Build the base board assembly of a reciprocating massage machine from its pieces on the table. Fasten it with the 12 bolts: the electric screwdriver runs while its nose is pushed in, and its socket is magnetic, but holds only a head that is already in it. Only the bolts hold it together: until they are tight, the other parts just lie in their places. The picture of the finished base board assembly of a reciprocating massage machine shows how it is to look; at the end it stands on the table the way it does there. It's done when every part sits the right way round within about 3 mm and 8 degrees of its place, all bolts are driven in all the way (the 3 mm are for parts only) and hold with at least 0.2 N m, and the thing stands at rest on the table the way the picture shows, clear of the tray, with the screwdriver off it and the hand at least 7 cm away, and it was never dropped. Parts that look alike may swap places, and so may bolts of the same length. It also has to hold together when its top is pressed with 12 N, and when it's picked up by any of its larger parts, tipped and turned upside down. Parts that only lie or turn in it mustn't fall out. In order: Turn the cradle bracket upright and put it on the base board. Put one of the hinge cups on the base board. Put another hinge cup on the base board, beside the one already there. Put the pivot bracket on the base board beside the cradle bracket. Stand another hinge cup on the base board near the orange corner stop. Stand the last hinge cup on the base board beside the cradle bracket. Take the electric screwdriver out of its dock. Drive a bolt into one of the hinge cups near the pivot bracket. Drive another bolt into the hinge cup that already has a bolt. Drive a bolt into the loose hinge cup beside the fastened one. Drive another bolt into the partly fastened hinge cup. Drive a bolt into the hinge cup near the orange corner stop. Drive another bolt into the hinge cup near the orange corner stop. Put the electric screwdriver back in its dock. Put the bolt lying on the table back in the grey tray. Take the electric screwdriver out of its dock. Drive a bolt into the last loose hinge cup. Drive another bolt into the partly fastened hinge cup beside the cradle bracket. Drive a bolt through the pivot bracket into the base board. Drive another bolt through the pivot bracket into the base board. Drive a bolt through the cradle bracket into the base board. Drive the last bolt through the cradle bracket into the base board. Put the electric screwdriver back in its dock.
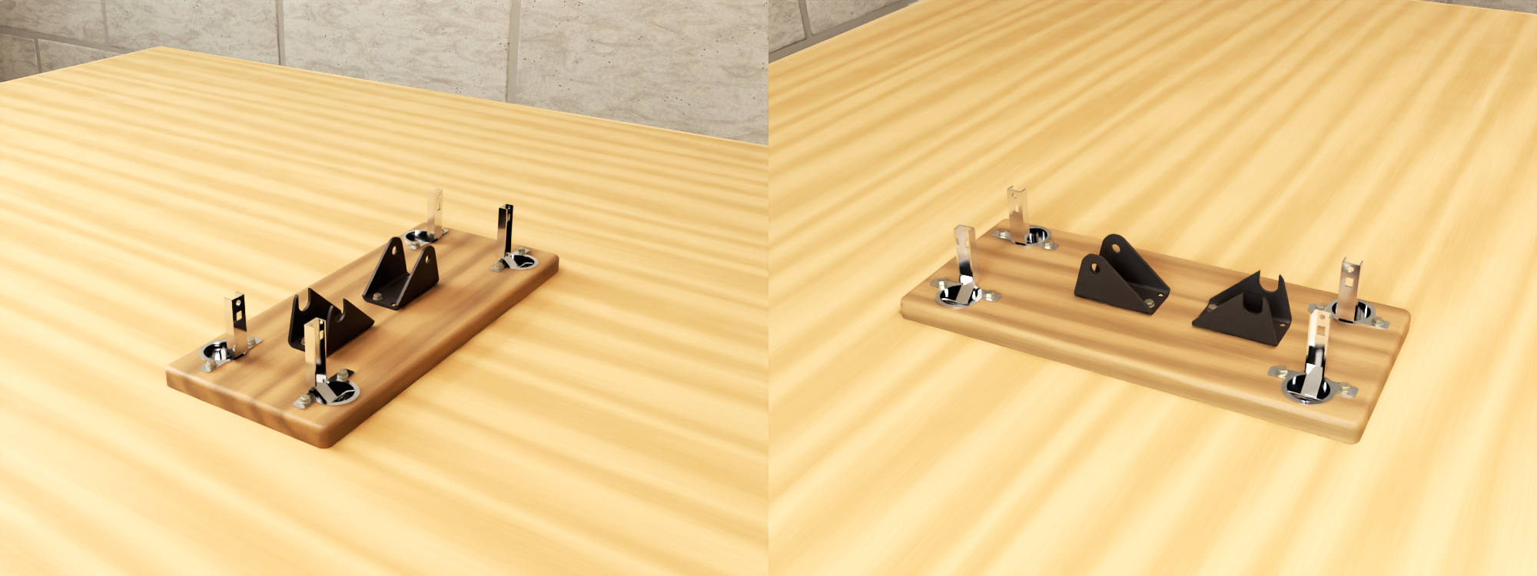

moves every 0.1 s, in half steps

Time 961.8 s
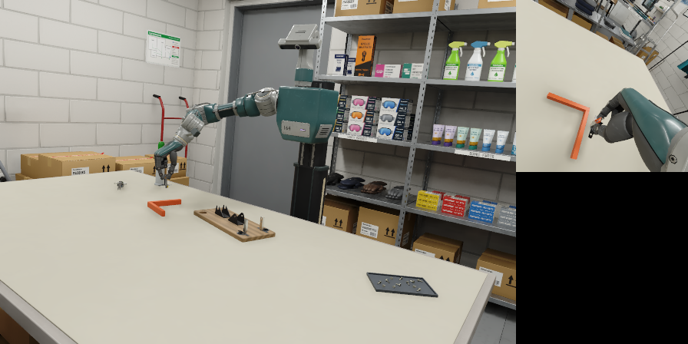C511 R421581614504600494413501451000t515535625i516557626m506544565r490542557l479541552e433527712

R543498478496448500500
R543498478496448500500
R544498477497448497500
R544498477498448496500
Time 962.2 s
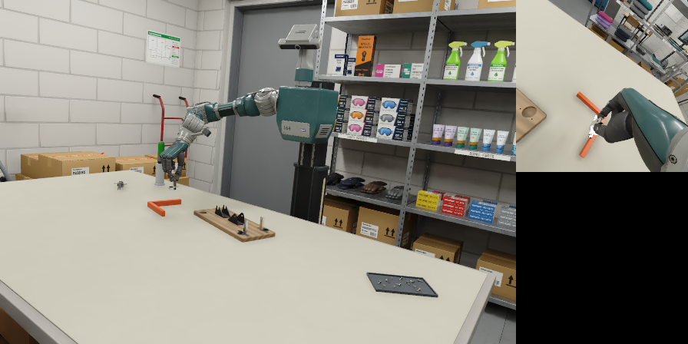C511 R429581609507600494435500424000t515535625i516557626m506544565r490542557l479541552e434526714

R543500478498448496500
R543500478498448496500
R543498478500448496500
R544498477500448496500
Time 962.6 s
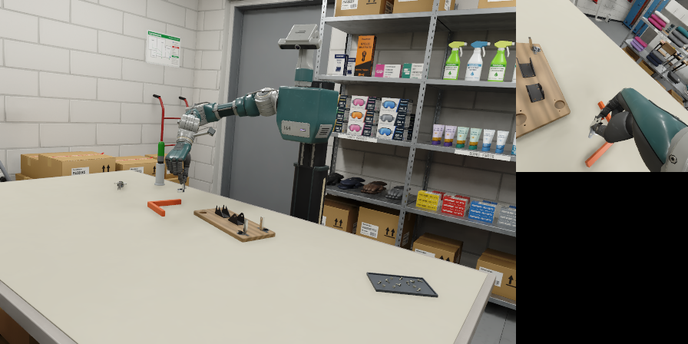C511 R439581604513599498474502403000t515535625i516557626m506544565r490542557l479541552e433526711

R544498477498448496500e493502473
R547498478498448496500
R544498477498448496500
R544500477500448496500
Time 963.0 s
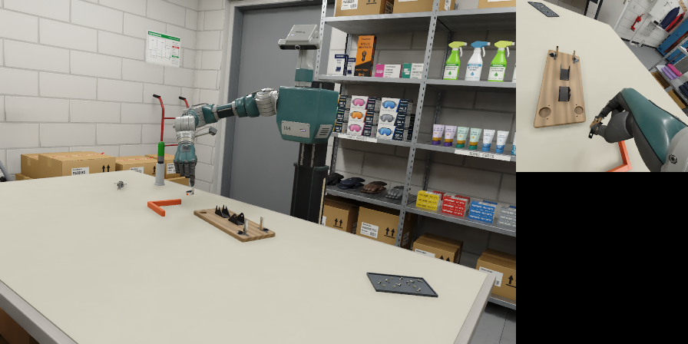C511 R448581599515599502508501400000t515535625i516557626m506544565r490542557l479541552e431528704

R544498477500448496500
R546498476498448496500
R544502477498450496500
R539510479501456497500
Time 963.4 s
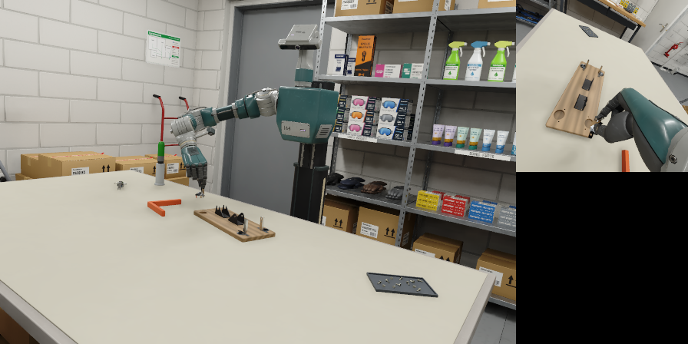C511 R458582594516598509549500413000t515535625i516557626m506544565r490542557l479541552e431533692

R532518484499466498500
R526532489499480498500
R517538493500492500500
R509532496
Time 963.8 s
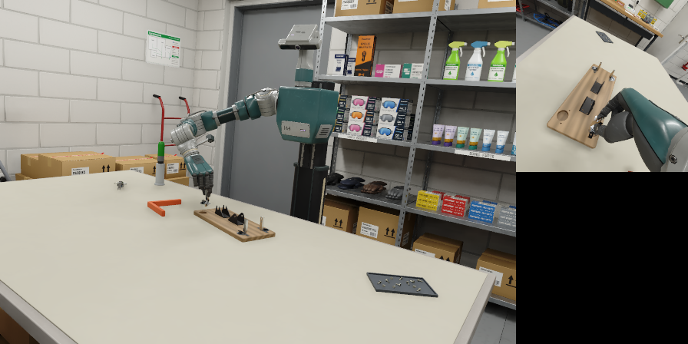C511 R463589591515598511561500420000t515535625i516557626m506544565r490542557l479541552e433537685

R506520498
R504508498
hold
R503500501
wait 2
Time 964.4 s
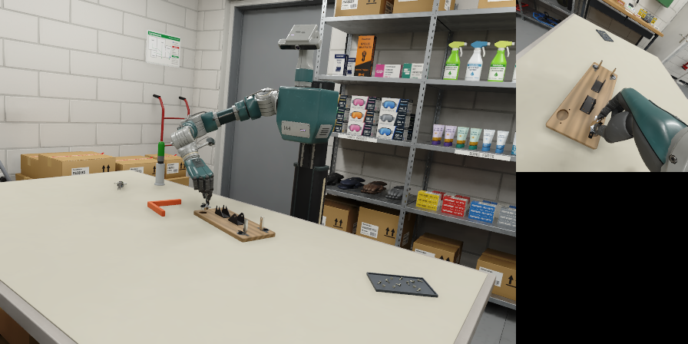C511 R463591591515598511560500420000t515535625i516557626m506544565r490542557l479541552e434538684

hold
hold
hold
R503498501500498500500
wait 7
Rt500508497
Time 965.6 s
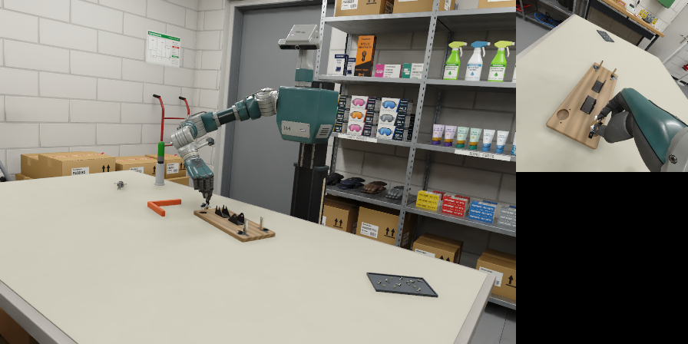C511 R463590591515598511561500421000t515535625i516557626m506544565r490542557l479541552e434538684

hold
hold
Rt501507498
hold
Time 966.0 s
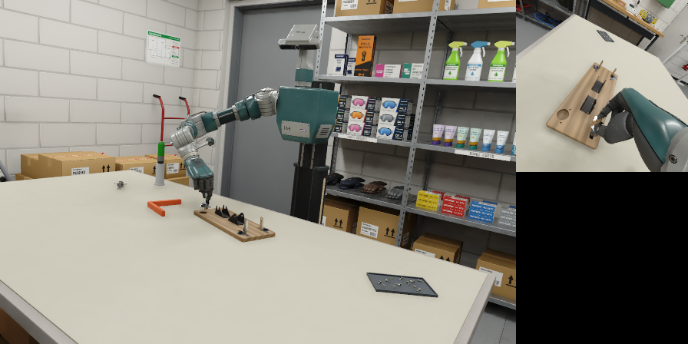C511 R463590591515598511561500421000t514536624i516557626m506544565r490542557l479541552e434538684

hold
hold
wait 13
Rt502507498
hold
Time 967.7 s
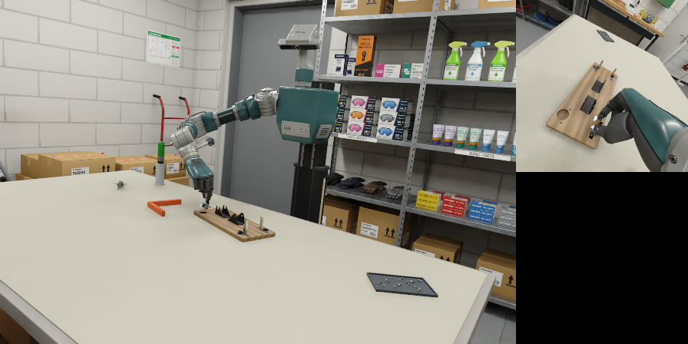C511 R463590591515598511561500421000t514535624i516557626m506544565r490542557l479541552e434538684

hold
hold
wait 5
Ri501492497
hold
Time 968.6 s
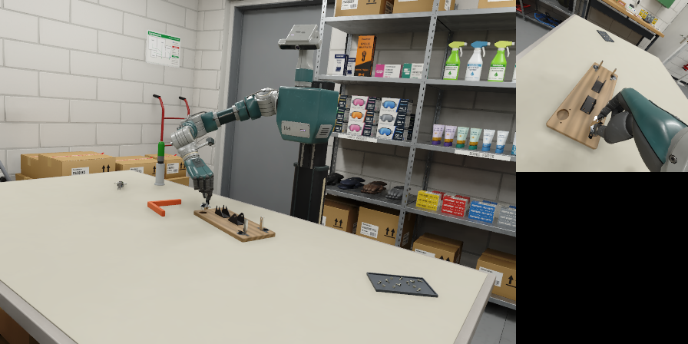C511 R463590591515598511561500421000t515535624i516557626m506544565r490542557l479541552e434538684

hold
hold
Rt500508498
hold
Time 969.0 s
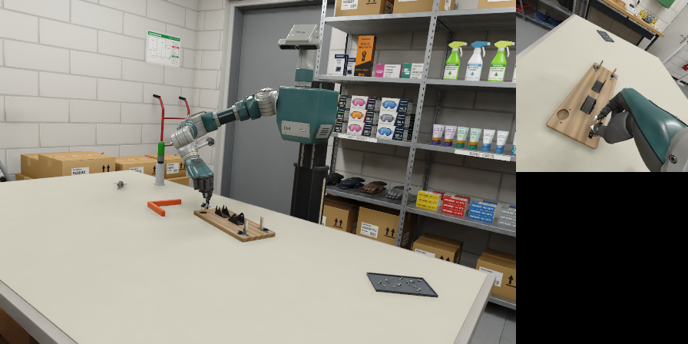C511 R463590591515598511561500421001t515535624i516557625m506544565r490542557l479541552e434538684

hold
Rt501508498i501493498
hold
hold
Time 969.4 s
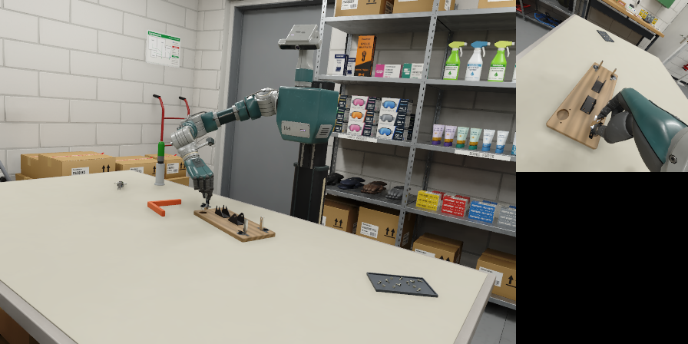C511 R463590591515598511561500421000t515535624i516557626m506544565r490542557l479541552e434538684

hold
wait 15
Rt502508498
hold
hold
